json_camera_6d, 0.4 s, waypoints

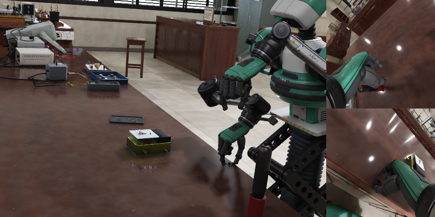R 230 182 1419, -7 96 27, -90 5 -43, 22, tips 15 21 125, 15 73 125, 6 44 74, -10 40 66, -21 39 60. L 188 -9 1110, -7 96 26, 93 -3 36, 19, tips 15 -23 124, 15 -71 126, 6 -44 74, -9 -40 66, -21 -39 59. Base. Camera 540, 8 -96 -26
{"right": {"position": [0.230, 0.182, 1.419], "rotation": [0.425, 0.273, -0.863, -0.902, 0.050, -0.428], "gripper": 0.022, "thumb": [0.015, 0.021, 0.125], "index": [0.015, 0.073, 0.125], "middle": [0.006, 0.044, 0.074], "ring": [-0.010, 0.040, 0.066], "little": [-0.021, 0.039, 0.060]}, "left": {"position": [0.188, -0.009, 1.110], "rotation": [-0.359, -0.267, 0.894, 0.931, -0.029, 0.365], "gripper": 0.019, "thumb": [0.015, -0.023, 0.124], "index": [0.015, -0.071, 0.126], "middle": [0.006, -0.044, 0.074], "ring": [-0.009, -0.040, 0.066], "little": [-0.021, -0.039, 0.059]}, "base": [0.000, 0.000, 0.000]}

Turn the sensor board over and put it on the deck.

{"right": {"position": [0.226, 0.182, 1.417], "rotation": [0.425, 0.273, -0.863, -0.902, 0.049, -0.428], "gripper": 0.022, "thumb": [0.015, 0.022, 0.125], "index": [0.015, 0.073, 0.125], "middle": [0.006, 0.044, 0.074], "ring": [-0.010, 0.040, 0.066], "little": [-0.021, 0.039, 0.059]}, "left": {"position": [0.188, -0.009, 1.110], "rotation": [-0.359, -0.267, 0.894, 0.931, -0.029, 0.365], "gripper": 0.020, "thumb": [0.015, -0.022, 0.125], "index": [0.015, -0.071, 0.126], "middle": [0.006, -0.044, 0.075], "ring": [-0.009, -0.040, 0.066], "little": [-0.021, -0.039, 0.059]}, "base": [0.000, 0.000, 0.000]}
